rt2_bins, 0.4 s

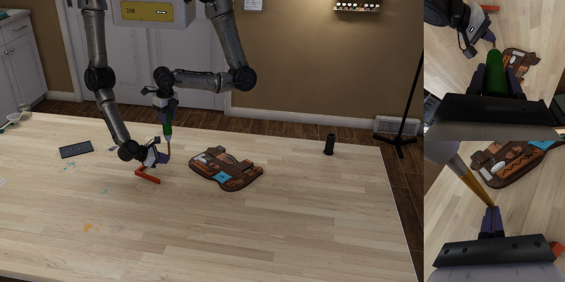R 211 70 812, -50 72 -49, 86 50 -15, 0. L 207 89 1018, -1 -1 -100, -88 47 1, 36. Base. Camera 1524 551 1780, -83 -17 -53, -20 98 0

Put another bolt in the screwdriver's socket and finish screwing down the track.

0 128 128 127 127 128 128 214 128 128 128 128 128 128 255 128 128 128
